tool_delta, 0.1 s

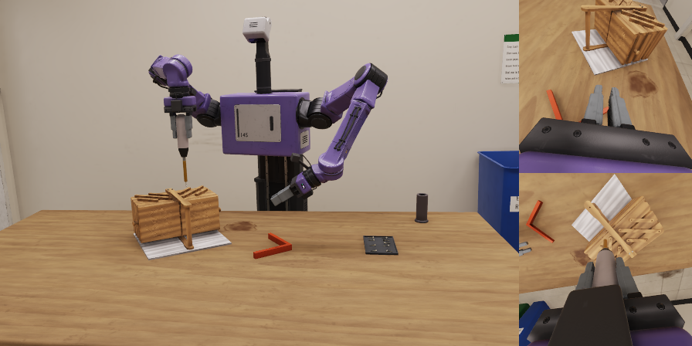R -261 202 1553, 0 100 -1, -99 0 15, 35. L 39 420 1496, -84 53 12, 14 -1 99, 14. Base. Camera 1324, -1 21 98, 100 4 0

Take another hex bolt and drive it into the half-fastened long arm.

R494567499500500500466 L447491450500472500500
